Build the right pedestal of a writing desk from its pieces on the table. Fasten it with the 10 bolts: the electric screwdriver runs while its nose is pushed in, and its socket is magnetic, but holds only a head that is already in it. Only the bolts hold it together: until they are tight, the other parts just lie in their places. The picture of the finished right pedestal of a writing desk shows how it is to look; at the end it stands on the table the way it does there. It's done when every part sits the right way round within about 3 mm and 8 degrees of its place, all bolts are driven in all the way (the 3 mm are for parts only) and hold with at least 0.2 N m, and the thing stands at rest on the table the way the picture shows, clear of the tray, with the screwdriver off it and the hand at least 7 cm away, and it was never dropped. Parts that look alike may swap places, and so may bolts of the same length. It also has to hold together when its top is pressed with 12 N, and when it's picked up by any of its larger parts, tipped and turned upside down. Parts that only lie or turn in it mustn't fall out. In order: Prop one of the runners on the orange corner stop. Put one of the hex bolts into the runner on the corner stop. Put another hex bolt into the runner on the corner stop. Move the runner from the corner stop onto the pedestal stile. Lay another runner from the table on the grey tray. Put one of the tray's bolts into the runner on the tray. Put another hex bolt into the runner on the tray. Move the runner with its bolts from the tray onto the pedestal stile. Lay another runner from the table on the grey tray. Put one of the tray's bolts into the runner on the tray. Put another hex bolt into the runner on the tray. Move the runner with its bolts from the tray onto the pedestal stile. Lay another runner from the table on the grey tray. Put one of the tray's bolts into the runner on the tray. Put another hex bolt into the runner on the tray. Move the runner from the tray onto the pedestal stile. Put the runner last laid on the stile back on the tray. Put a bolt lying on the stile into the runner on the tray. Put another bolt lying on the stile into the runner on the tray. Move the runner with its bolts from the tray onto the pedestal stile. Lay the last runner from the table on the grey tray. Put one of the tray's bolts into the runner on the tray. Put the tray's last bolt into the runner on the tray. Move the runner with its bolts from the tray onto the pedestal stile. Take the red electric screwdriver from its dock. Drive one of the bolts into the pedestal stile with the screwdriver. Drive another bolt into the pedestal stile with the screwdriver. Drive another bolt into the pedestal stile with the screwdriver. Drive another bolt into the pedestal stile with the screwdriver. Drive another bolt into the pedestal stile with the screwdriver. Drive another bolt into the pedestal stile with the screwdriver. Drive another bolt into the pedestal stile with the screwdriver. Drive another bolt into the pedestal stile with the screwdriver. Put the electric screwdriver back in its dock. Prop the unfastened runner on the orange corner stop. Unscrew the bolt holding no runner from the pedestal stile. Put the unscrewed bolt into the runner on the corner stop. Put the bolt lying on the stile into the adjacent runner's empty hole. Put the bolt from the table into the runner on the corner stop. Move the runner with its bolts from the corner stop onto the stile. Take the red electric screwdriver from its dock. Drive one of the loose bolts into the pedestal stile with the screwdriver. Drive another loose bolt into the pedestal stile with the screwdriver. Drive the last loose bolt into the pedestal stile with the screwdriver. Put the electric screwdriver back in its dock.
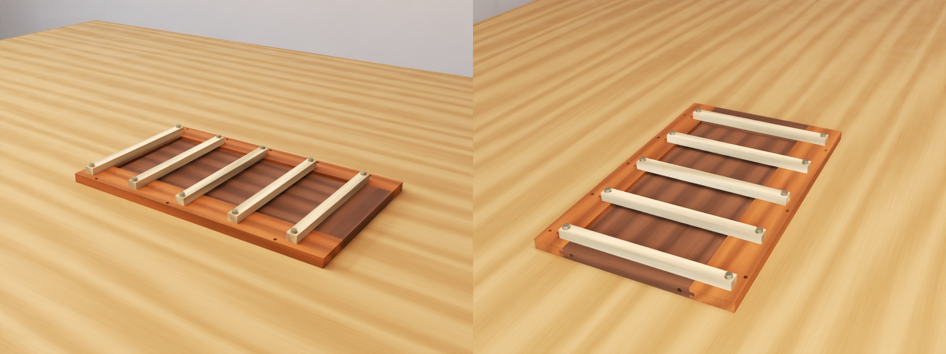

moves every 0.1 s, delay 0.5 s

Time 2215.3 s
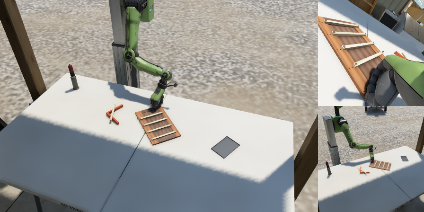C540 R500793596498600498434497425000t518537605i519554608m507545575r490541567e455728655

Ri501496499
hold
Rt497498501i503502501
Rt496496500i504505501
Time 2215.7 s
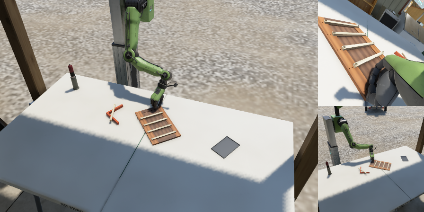C540 R500793596498600498434497425000t515538605i522553607m507545576r490541567e456728655

hold
Rt501497500i499505500
Rt506497500i495504500
Rt509497500i492503500
